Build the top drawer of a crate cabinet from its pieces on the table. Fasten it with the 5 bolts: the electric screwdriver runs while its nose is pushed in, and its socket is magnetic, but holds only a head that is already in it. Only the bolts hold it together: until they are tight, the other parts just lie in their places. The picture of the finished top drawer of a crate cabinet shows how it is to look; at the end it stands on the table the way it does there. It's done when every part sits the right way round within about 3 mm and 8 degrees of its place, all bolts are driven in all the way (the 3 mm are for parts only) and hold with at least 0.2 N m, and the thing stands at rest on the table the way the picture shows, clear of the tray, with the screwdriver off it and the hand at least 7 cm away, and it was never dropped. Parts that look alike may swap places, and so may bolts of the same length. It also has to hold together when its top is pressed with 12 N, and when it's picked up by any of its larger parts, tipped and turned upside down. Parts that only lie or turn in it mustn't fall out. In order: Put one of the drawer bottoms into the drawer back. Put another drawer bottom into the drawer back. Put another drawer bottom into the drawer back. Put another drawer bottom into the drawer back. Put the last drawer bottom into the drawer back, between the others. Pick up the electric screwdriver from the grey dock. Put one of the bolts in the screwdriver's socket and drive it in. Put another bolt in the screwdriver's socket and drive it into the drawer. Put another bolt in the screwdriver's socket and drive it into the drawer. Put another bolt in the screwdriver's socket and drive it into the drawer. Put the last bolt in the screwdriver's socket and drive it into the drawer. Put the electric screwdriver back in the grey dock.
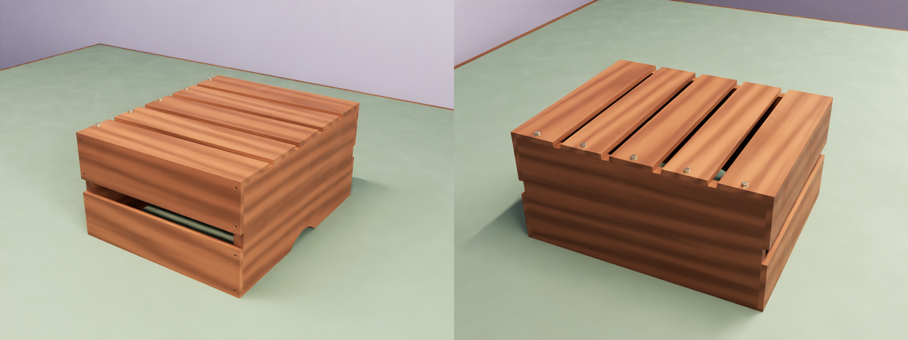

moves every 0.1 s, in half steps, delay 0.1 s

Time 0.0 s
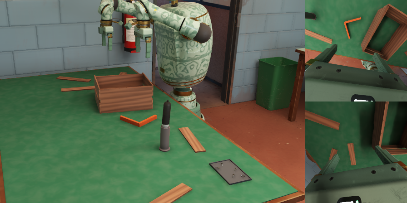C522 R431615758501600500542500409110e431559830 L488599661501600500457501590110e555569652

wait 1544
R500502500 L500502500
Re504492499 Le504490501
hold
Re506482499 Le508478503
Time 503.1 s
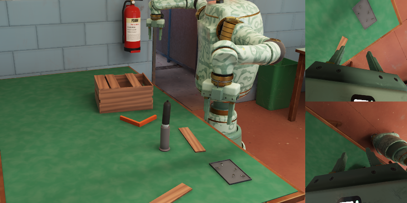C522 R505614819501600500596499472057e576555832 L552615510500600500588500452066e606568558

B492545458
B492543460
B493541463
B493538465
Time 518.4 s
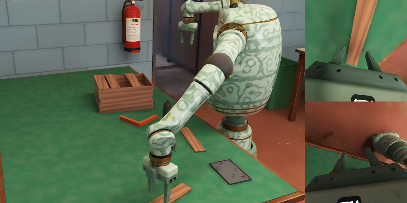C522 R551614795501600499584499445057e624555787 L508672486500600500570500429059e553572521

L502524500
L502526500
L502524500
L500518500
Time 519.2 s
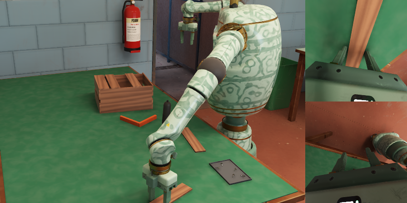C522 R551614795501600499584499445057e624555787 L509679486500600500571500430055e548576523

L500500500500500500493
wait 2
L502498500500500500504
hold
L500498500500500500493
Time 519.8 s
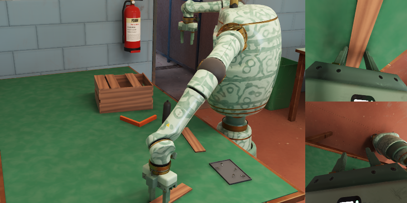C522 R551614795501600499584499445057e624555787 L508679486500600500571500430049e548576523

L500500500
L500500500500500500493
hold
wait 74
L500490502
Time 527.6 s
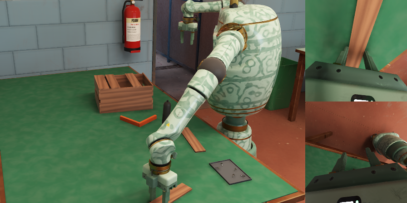C522 R551614795501600499584499445057e624555787 L509679486500600500571500430046e548576523

L500478502
L500454500
L502432498
L502416502
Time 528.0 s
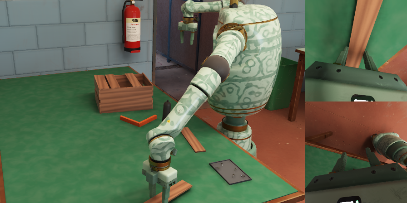C522 R551614795501600499584499445057e624555787 L508674486500600500571500429046e552573521

L501408508
L499408522500496500500e559476487
L496412538500494500500
L495422556502492500500
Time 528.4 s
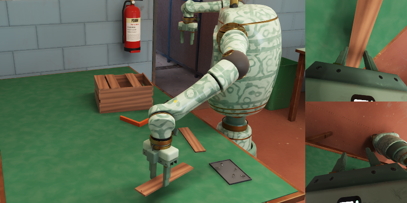C522 R551614795501600499584499445057e624555787 L508656488499600499572500430046e566568517

L493430570502488498500
L491432582502486498500
L493436584502486498500
L495438584502488498500
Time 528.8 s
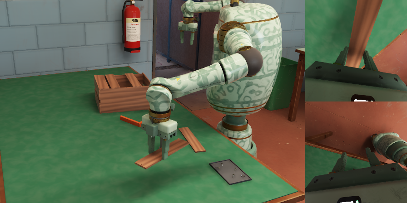C522 R551614795501600499584499445057e624554788 L507640502499600499577500436046e575565516

L495438586502488498500
L494440588502486498500
L492442590502486498500
L494448594502486498500
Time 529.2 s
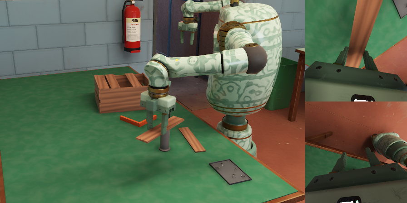C522 R551614795501600500584499445057e624554788 L505627520499600499583501444046e577563516

L495454596502486498500
L495466600502486498500
L494480604502486498500
L496490605502488498500e446512506
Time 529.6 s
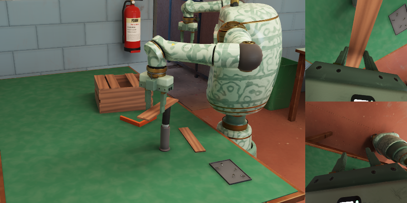C522 R551614795501600500584499445057e624554788 L504618537498600499588501452046e572561516

L498494605502488498500
L494496604500486498500
L492498606502486498500
L490500606502486500500
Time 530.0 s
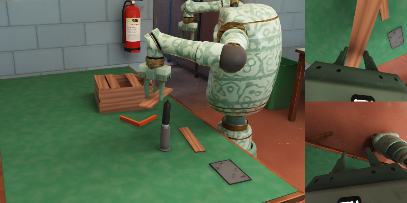C522 R551614795501600500584499445057e624555787 L502615561499600499593500462046e560563518

L492500606502486500500
L491500608500488500500e408522543
L491500610500488500500
L491500608502486500500
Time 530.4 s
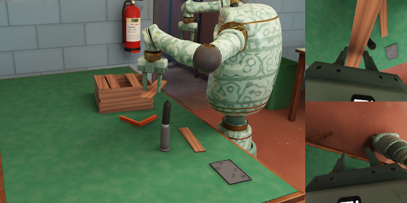C522 R551614795501600500584499445057e624555787 L500615584499600499596501472046e541567525

L492498606502486500500
L492500602502486500500
L492502602502486500500
L492506604502486500500
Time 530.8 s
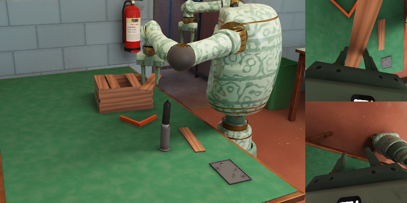C522 R551614795501600500584499445057e624555787 L498616607499600499598500481046e522569540

L492510606500486500500
L494516604500486500500
L494520602502486500500
L492522602502486502500
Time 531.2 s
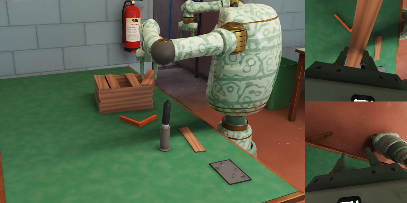C522 R551614796501600500584499445057e624555787 L496618629500600498600500492046e509569559

L493524600502486502500
L492524602502486500500
L492526602502486500500
L490528602502486502500
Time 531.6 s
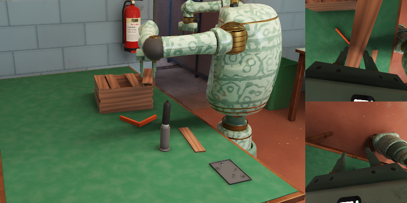C522 R551614796501600500584499445057e624555787 L495623651500600498600500502046e501571580

L493528600504486503500
L493524600504486501500
L495522600502486500500e511520599
L493522600502486502500
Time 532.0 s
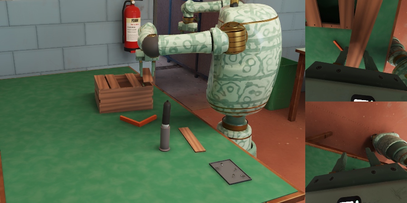C522 R551614796501600500584499445057e624555787 L493629673500600499599500512046e501574601

L490522602502486502500
L492522594502488502500
L493526584502488502500
L492528564502492502500
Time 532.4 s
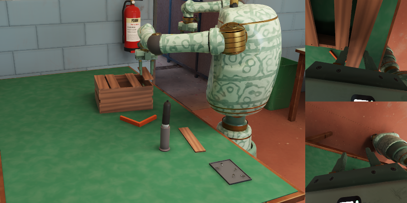C522 R551614796501600500584499445057e624555787 L492634694501600498598500522046e506577624

L493528543502494502500
L493524521
L493520507
L494516499502500500500
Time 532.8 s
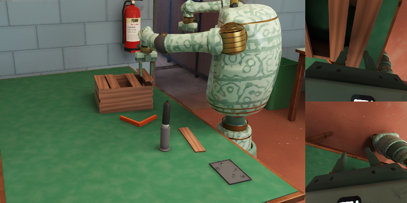C522 R551614796501600499584499445057e624555787 L491639705500600498596501526046e513579636

L496510499
hold
L500500500
L500500498
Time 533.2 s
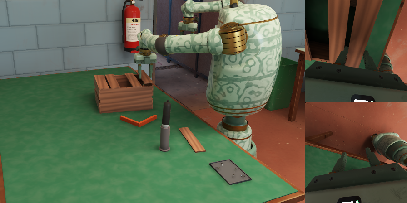C522 R551614796501600499584499445057e624555787 L490642705500600499596501526046e514581637

hold
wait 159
L500500500
L498502498
L496506499500498500500
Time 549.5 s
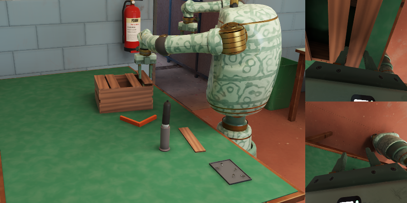C522 R551614796501600499584499445057e624555787 L490642705500600499596501526046e514581637

L494508499
L494508499
L496506497
L500504498
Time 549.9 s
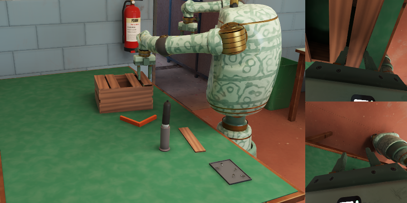C522 R551614796501600499584499445057e624555787 L489644705500600499596500527046e514582637

L500504498
L500504498
hold
hold
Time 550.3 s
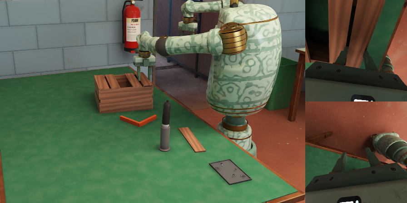C522 R551614796501600499584499445057e624555787 L489645704500600499596501527046e514582637

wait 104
L500500500500500500514
L500500500500500500511
hold
hold
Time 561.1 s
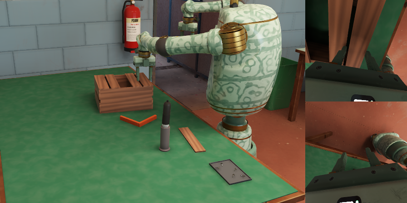C522 R551614796501600499584499445057e624555787 L489645704500600499596501527057e515582637

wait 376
L502496500
R500494500 L502494500
R502488498 L500488500
R502482498 L500480498
R499480494500496500500 L500472490
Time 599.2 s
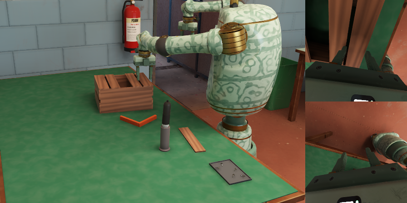C522 R551614796500600499584499445057e624555787 L489644705500600499596501527057e514582637

R495480483500490500500 L501468478
R489482466500478500509 L502468458
R480488446500466500500 L504472436
R473494427500456500500 L507476416
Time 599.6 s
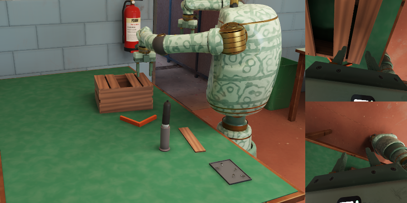C522 R550609792500600499588499452063e624555788 L489638700499600499596501527057e510579631

R467498414500448500500 L507478402
R463500409500442500500 L506478394
R464502407500440500500 L507480392
R464504407500440500500 L509480392
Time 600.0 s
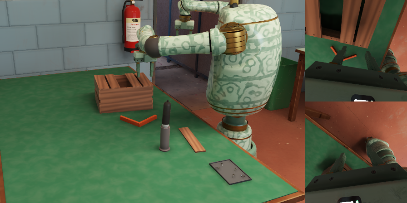C522 R544609775500600500599500488066e615560790 L490633681499600500596501527057e502577609

R464504407498440500500 L509480392
R464504405498440500500 L508480394
R462504403500440500500 L506480396
R465506401500440500500 L506482398
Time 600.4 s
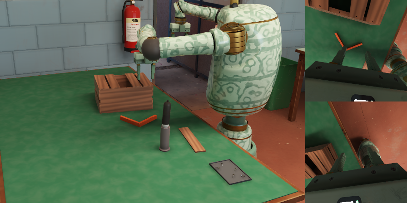C522 R536610755501600500595499532066e598571791 L492628658499600500596501527057e501574586

R467508400500440500500 L508482398
R471508400498440500500e401514471 L510482398
R473506399498442500500e404500465 L510482396
R477506397500442500500 L506484396
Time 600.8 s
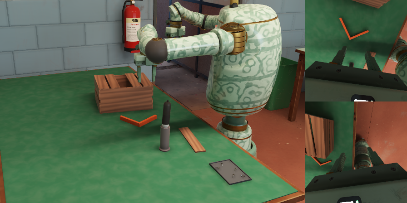C522 R530611733501600500571499570066e575578786 L494625637499600500596501527057e505571565

R484504396500440502500e409500449 L504482395
R489504399498440502500 L506482394
R489502401498440500500e418500439 L506480394
R491502401498442500500e421494433 L508480394
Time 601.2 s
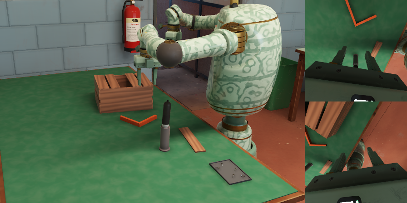C522 R526613712500600501534499594066e555578775 L495621615499600500596501527057e517568546

R491500399498442500500 L509484392
R491502399498440500500 L511486392
R492504398498440502500e439506412 L510490394
R490506397498440502500 L510492394
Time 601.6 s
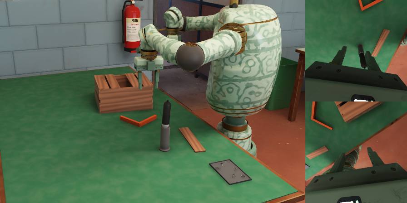C522 R524613691501600501491499600066e539578759 L497617592499600500596501527057e533567530

R489504399498440500500e454504408 L508490394
R489504399498440500500 L508490396
R489502399498442502500 L506492396
R489504399498442502500e476508403 L506492396
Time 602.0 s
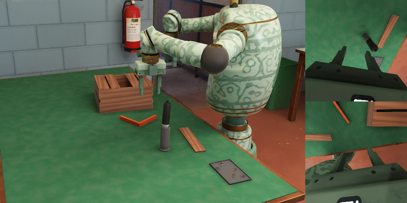C522 R523614672501600501453500588066e529579738 L498616573500600500596501527057e551565521

R491502399498440502500 L508492396
R492502408498444502500 L509494400
R492502418498452500500e496506420 L510496410
R490502436498464500500e497494441 L507496430
